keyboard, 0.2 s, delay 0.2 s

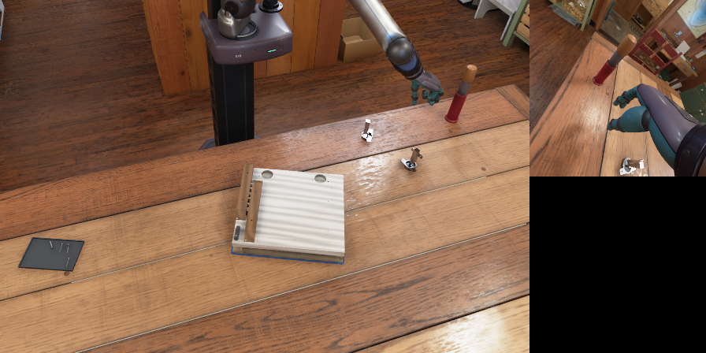R 519 944 1206, 4 100 0, 99 -4 9, 39, tips 16 29 127, 23 82 129, 6 83 126, -10 40 63, -20 39 56. Base. Camera 1087, 1 74 68, 100 -1 0

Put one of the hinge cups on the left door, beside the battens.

> a13 r3 w1 q8 z15 thumb 2 4 0 middle 0 0 1
